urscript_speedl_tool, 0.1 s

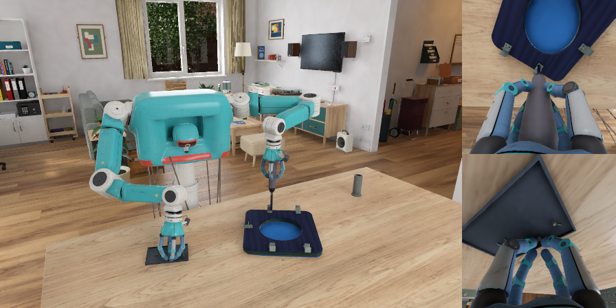R -221 684 929, -9 95 -31, 33 -26 -91, 13, tips 0 -13 123, 14 0 123, 0 13 123, -13 0 123. L 163 507 1216, 0 100 2, -30 2 -95, 22, tips 0 17 122, 18 0 122, 0 -18 122, -17 0 122. Base. Camera 703, -1 32 95, 100 2 0

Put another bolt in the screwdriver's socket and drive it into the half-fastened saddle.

speedl(in_tool([0.000, 0.000, 0.000, 0.00, 0.00, 0.00]), a=5) # right
rq_move(226) # right
set_thumb([0.000, 0.000, 0.000]) # right
set_index([0.000, 0.000, 0.000]) # right
set_middle([0.000, 0.000, 0.000]) # right
set_ring([0.000, 0.000, 0.000]) # right
speedl(in_tool([-0.002, -0.004, 0.005, 0.00, 0.00, 0.00]), a=5) # left
rq_move(240) # left
set_thumb([0.000, 0.000, 0.000]) # left
set_index([0.000, 0.000, 0.000]) # left
set_middle([0.000, 0.000, -0.010]) # left
set_ring([0.000, 0.000, 0.000]) # left
set_base([0.000, 0.000, 0.00])
